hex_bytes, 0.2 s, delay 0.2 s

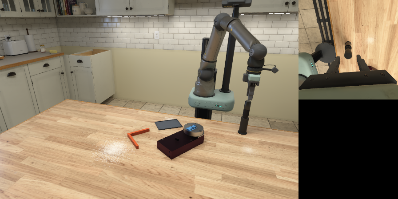R 517 384 958, 0 100 -1, -34 0 -94, 52. Base. Camera 608, -1 38 92, 100 2 0

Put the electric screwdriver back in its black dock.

8057FF7D0800800800862800800800
